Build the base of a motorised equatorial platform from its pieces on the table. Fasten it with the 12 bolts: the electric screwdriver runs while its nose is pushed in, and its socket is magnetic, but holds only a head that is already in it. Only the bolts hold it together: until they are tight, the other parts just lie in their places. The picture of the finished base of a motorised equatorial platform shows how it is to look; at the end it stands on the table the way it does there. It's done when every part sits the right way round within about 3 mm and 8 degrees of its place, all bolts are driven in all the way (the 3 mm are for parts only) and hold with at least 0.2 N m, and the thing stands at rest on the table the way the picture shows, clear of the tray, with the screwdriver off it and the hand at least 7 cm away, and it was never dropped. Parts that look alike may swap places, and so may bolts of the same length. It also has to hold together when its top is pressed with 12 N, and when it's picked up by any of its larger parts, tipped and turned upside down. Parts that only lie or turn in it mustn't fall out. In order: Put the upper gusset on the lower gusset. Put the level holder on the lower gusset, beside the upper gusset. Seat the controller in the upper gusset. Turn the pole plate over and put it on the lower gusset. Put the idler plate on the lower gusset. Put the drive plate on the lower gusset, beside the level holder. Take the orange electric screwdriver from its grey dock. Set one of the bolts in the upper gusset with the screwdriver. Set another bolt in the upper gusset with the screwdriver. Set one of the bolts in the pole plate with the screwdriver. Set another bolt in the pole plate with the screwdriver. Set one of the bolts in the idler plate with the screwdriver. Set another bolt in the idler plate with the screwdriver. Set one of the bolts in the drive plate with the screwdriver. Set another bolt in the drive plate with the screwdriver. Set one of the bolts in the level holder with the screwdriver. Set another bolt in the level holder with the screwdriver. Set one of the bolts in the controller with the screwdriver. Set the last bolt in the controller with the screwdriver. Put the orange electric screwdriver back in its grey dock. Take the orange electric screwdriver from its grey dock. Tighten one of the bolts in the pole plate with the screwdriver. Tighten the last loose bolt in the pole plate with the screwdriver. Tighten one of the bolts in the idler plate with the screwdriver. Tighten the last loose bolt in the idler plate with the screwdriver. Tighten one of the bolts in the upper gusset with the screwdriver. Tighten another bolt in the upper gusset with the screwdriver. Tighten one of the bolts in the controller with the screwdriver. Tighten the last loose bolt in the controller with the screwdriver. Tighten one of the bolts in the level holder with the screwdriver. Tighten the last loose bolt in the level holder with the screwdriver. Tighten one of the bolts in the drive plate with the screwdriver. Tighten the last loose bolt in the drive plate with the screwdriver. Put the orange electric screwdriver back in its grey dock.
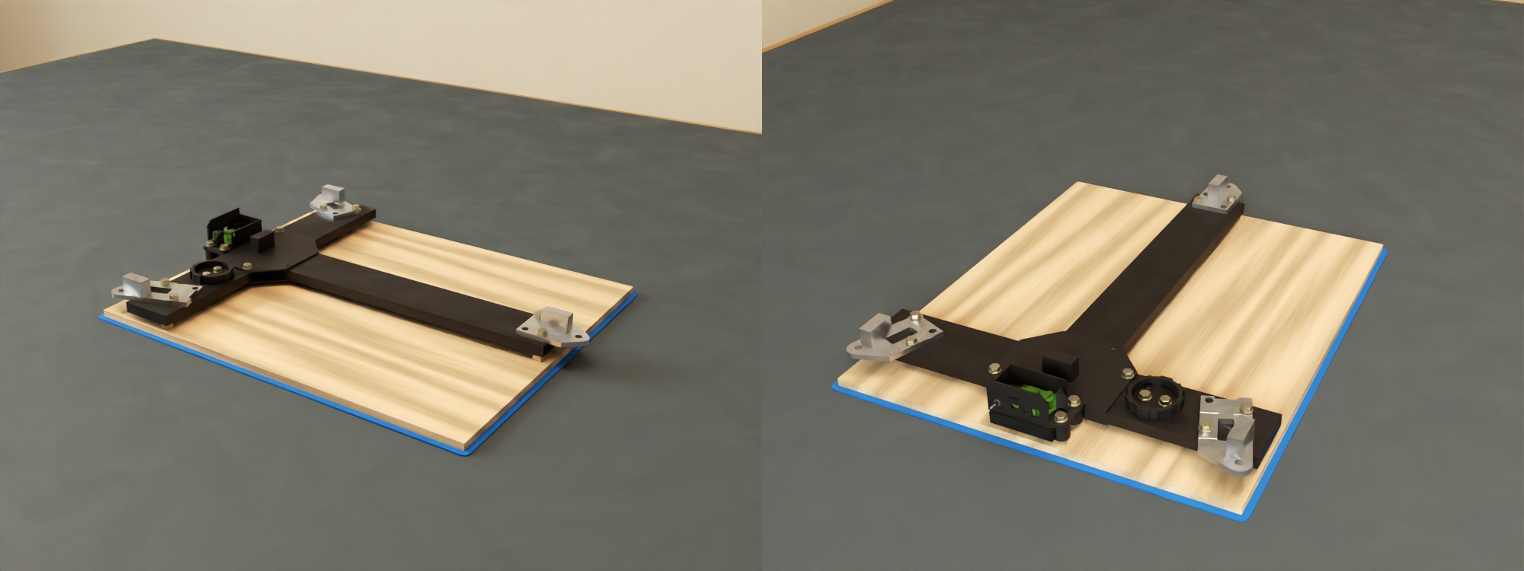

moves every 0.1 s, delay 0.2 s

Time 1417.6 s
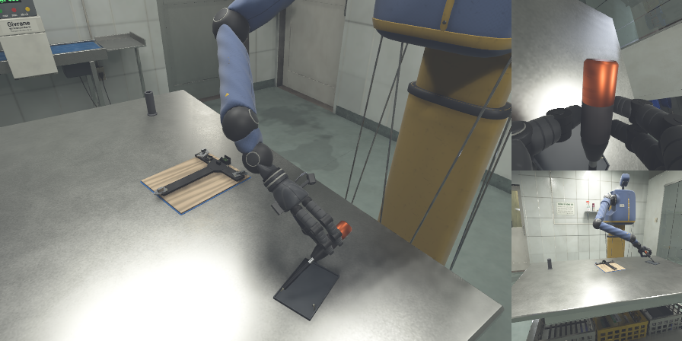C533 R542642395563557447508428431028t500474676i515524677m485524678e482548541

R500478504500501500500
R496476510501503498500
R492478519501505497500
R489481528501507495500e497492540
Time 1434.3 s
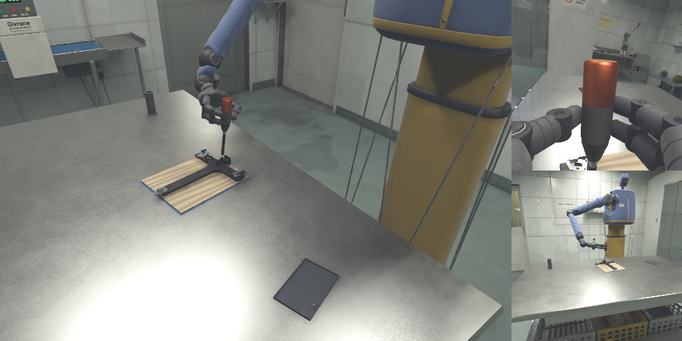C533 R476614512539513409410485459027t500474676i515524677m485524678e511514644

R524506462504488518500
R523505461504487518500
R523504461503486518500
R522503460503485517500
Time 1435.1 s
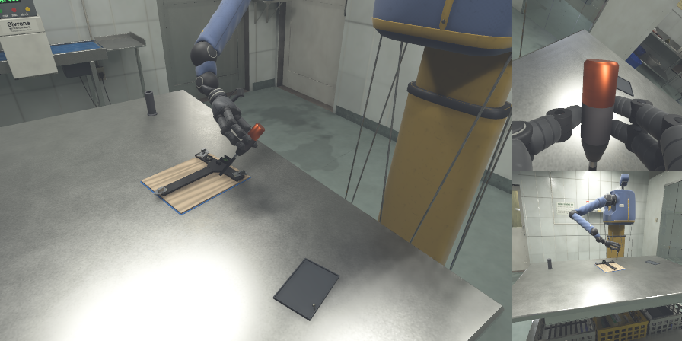C533 R495620478553546429449451430027t500474676i515524677m485524678e495521625

R524504461501482512500
R524504460501481510500
R524504459500480509500
R523504459499480509500e479508435
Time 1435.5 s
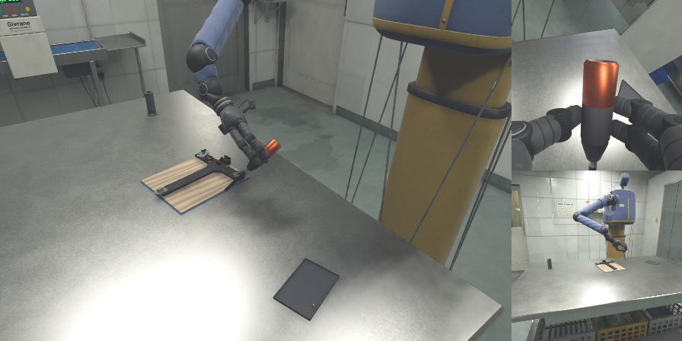C533 R505624461560558445480444420027t500474676i515524677m485524678e486528605

R523504459499480508500
R523504461499479506500
R524505462499479505500
R523505462498479504500
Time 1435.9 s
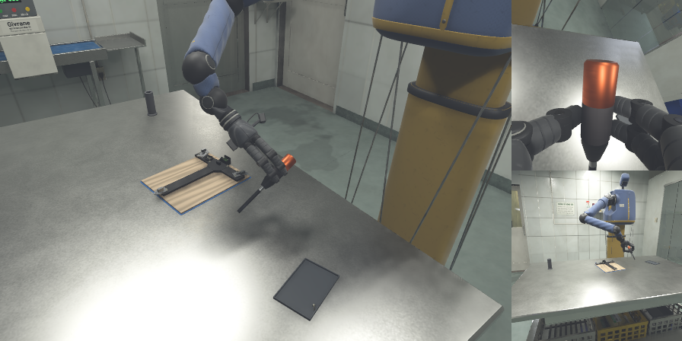C533 R515627444566565463512442420027t500474676i515524677m485524678e477532577

R523505461498479503500e494497421
R524505460497478502500
R524505460497479500500e501488415
R523506462497480499500e504481415
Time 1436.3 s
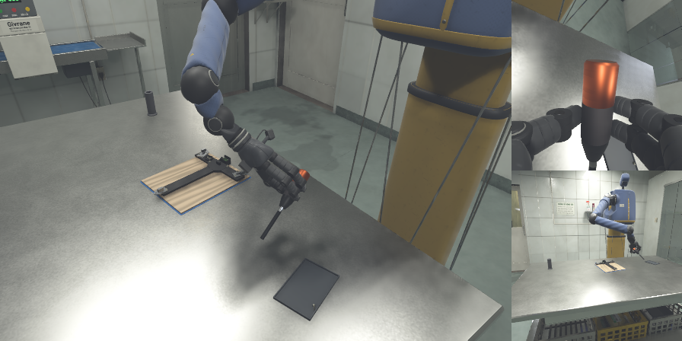C533 R526631425572568486543440432027t500474676i515524677m485524678e473533535

R519506465497481499500
R517508470497484499500e514483427
R514510475498488499500e515483436
R508510483499492500500
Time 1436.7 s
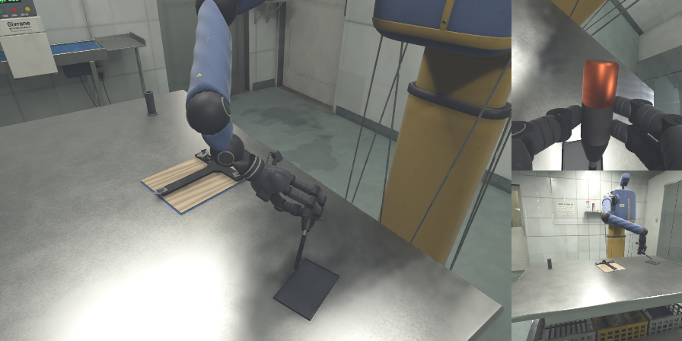C533 R535634410576565505558435451027t500474676i515524677m485524678e477526501

R505510490499495501500
R502507496
R501504499
R501502500500500500500
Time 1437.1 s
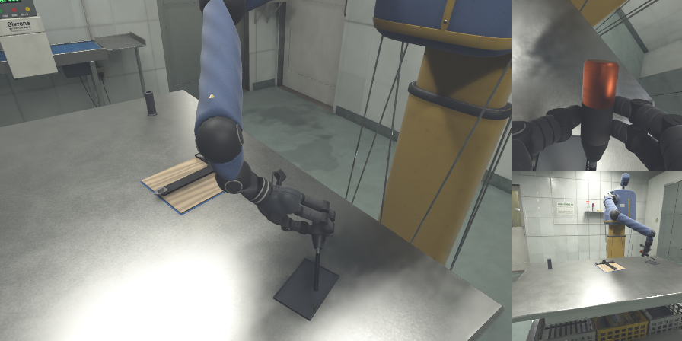C533 R538639403576564512563434459027t500474676i515524677m485524678e481524488

hold
hold
hold
hold
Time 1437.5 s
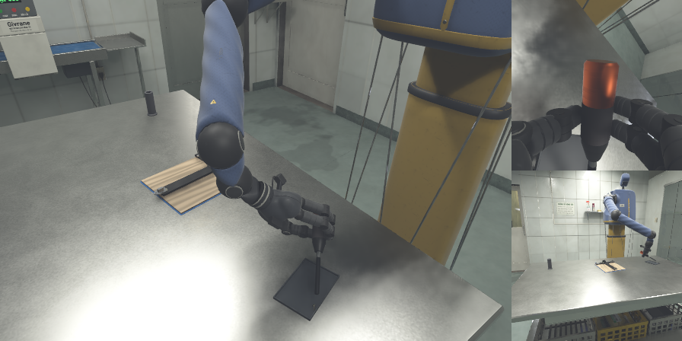C533 R538641403576564512563434459027t500474676i515524677m485524678e483525487

hold
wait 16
R500499500
R497502499499498501500
R495505499498496502500
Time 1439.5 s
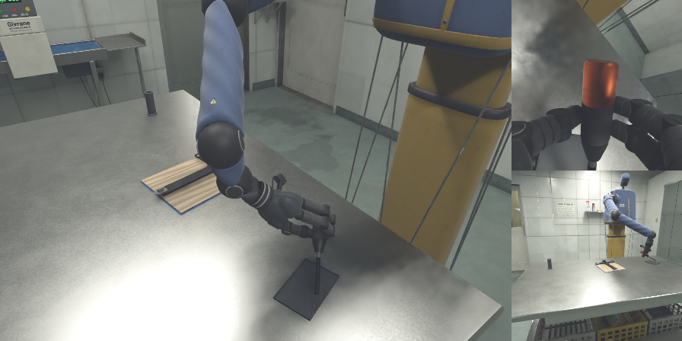C533 R538641403575564512563434459027t500474676i515524677m485524678e483525487

R496506498
R498507499
R499506499
R501503499
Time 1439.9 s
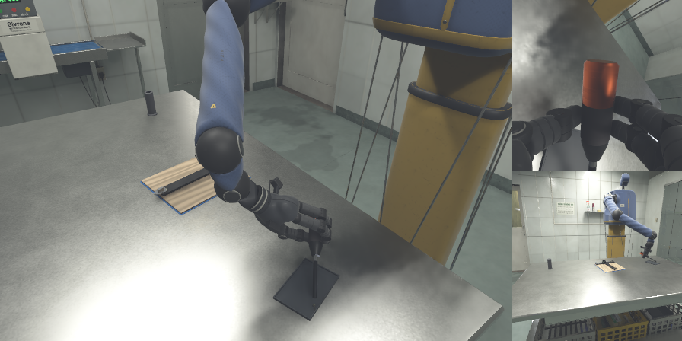C533 R536644403574566514565434462027t500474676i515524677m485524678e484525484

R501500497
R501499496
R502498496
R504498497500502500500
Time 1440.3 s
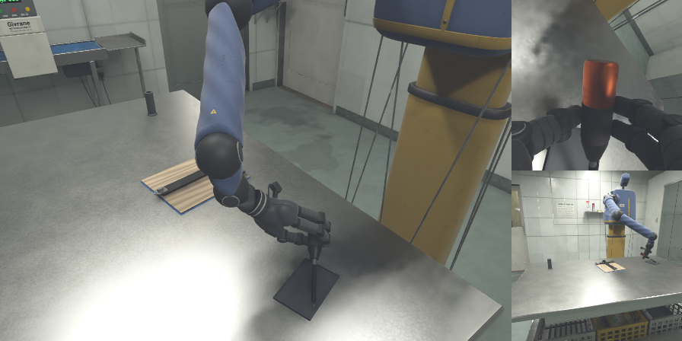C533 R536646402574566514565434462027t500474676i515524677m485524678e485526482

R507498497500506500500
R510498497500509501500
R513499496500512501500
R514499495499513500500
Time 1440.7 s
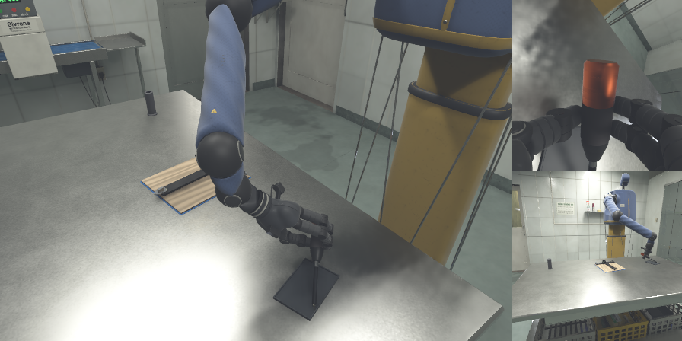C533 R538646400575566509563435458027t500474676i515524677m485524678e485527484

R510499493499511499500
R505500493500507500500
R500500494500502500500
R496500496499498500500
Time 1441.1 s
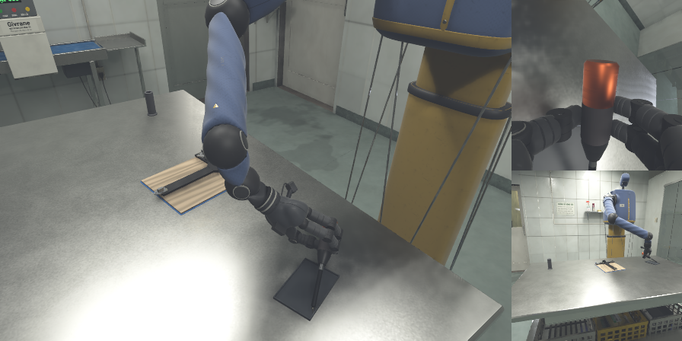C533 R542646397575566497556435449027t500474676i515524677m485524678e483534495

R494499497499497500500
R496499499500498500500
hold
R500498500500499500500
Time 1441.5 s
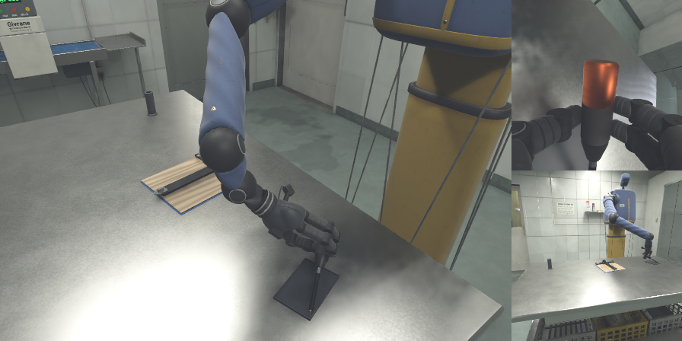C533 R540647396575566499557434450027t500474676i515524677m485524678e484533493

hold
hold
hold
hold
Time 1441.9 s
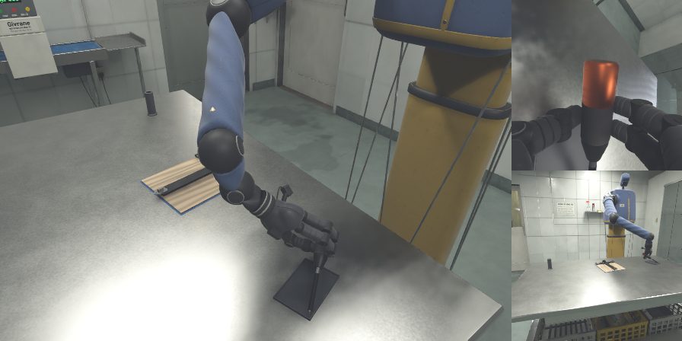C533 R540647396575566499557434451027t500474676i515524677m485524678e484533492

R501498499
R500498499
R500498499500499500500
R500498499
R500498499
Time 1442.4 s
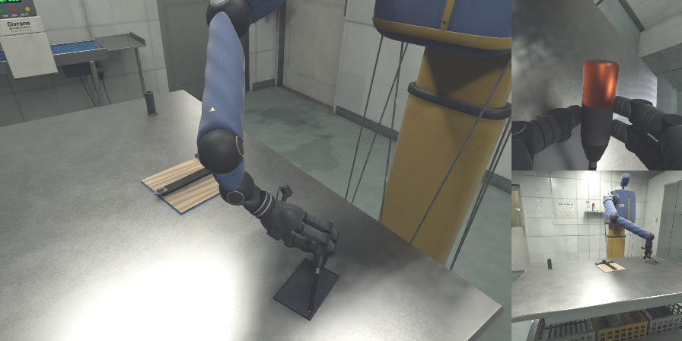C533 R539647395575566499557434451027t500474676i515524677m485524678e484533491

R500498499
R501498498
R501498498
R500499499
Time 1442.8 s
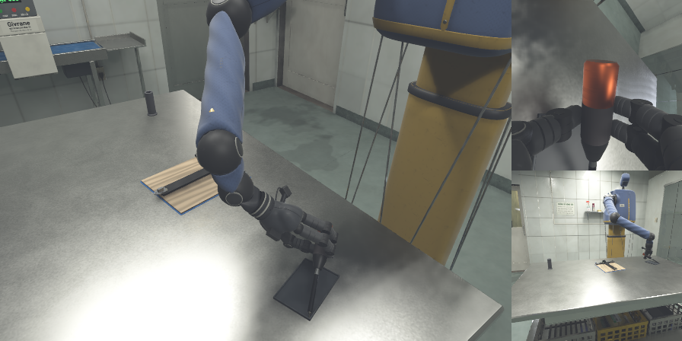C533 R539647395576566500557434451027t500474676i515524677m485524678e485532490

R501498500
hold
hold
hold
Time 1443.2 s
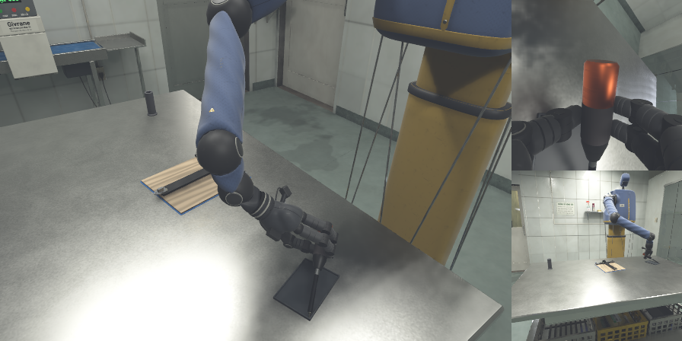C533 R539646395576566500557434451027t500474676i515524677m485524678e485532490

hold
hold
hold
hold
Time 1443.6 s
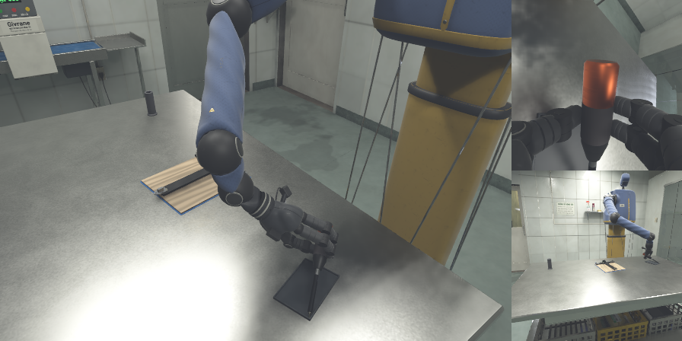C533 R539646395575566500557434451027t500474676i515524677m485524678e485532490

hold
hold
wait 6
R501497500501499503500
R502495500502496508500
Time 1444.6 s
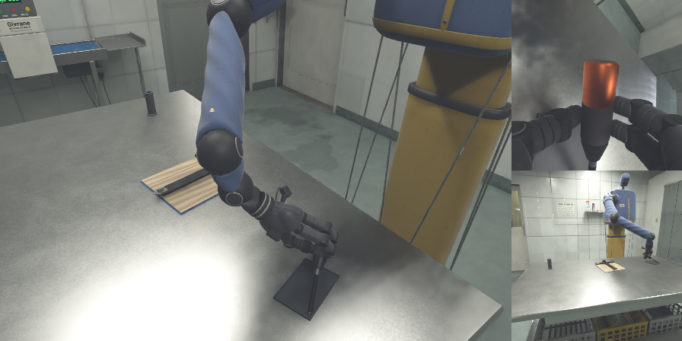C533 R539646395576566500557434451027t500474676i515524677m485524678e485532490

R503495500504493512500
R503496499505493514500
R503496498505493515500
R503497499505493515500
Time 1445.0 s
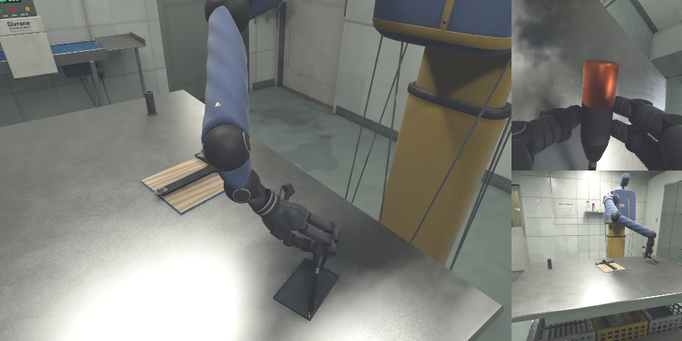C533 R539646395568573506566442453027t500474676i515524677m485524678e484528486

R503497499504492514500
R503498500504493514500e510481469
R503497499505493514500e512475465
R503497499505493514500e515475463
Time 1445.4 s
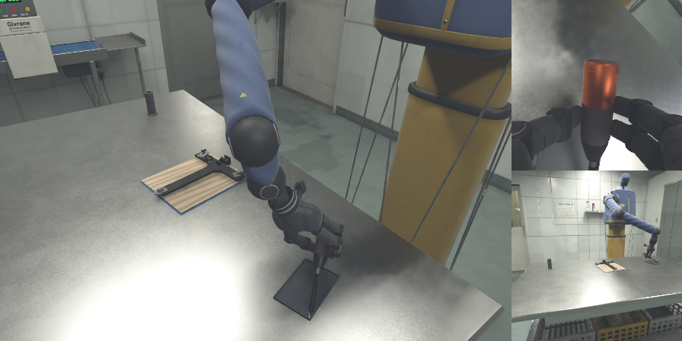C533 R539646395550585518581461457027t500474676i515524677m485524678e486521476

R503497499504493515500e518477463
R503497499504493515500e521476462
R503497499504494512500e520479466
R501497498
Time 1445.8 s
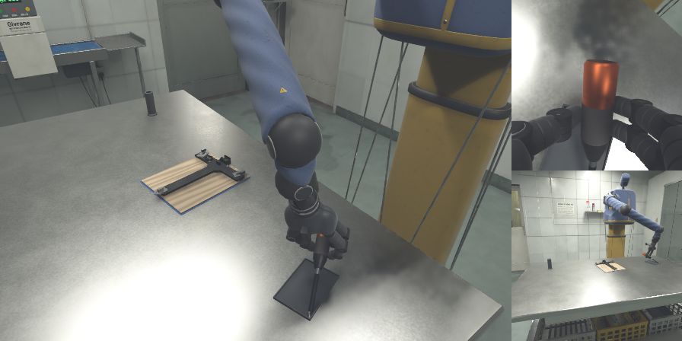C533 R539646395529592528591482464027t500474675i515524677m485524678e492511462

R500497499500498502500
hold
R501498500500500498500
R501498499499502495500
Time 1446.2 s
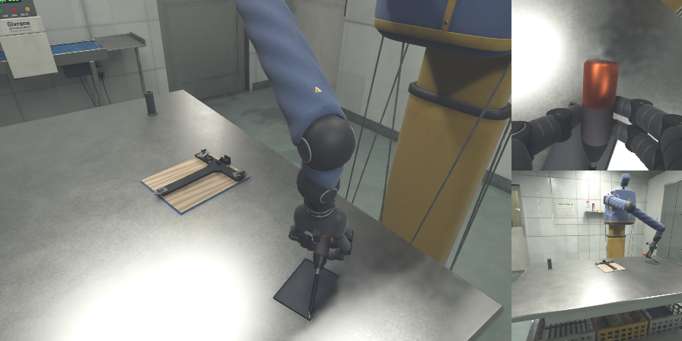C533 R539646394517593532595493470027t500474675i515524677m485524678e496505453

R500499499497504491500
R499499500496506487500
R498499501495508485500
R498499501495508484500
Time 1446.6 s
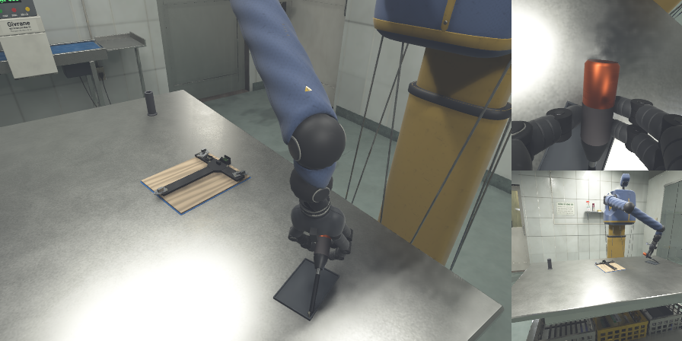C533 R540646394525592530593485467027t500474675i515524677m485524678e494506457

R499499500495507484500
R500499500495508485500
R500500500495508485500
R499500501495508484500
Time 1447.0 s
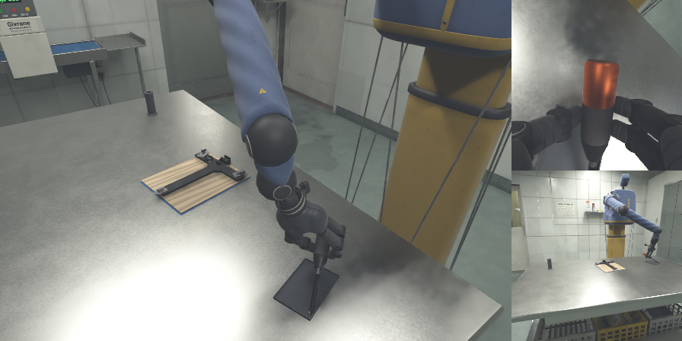C533 R539646394550584518582460458027t500474675i515524677m485524678e485515473

R499500501495508484500
R499500501495507484500
R500500501495507484500
R499500501495508485500
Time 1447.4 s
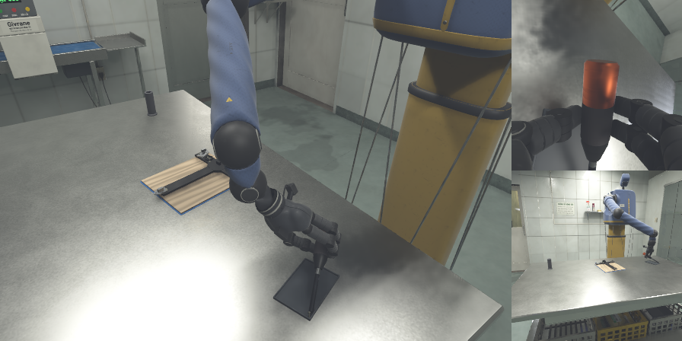C533 R539646394568573507567442453027t500474675i515524677m485524678e483522482

R500500501495508485500
R500500501495508485500
R500500501496508485500
R501501501496507485500
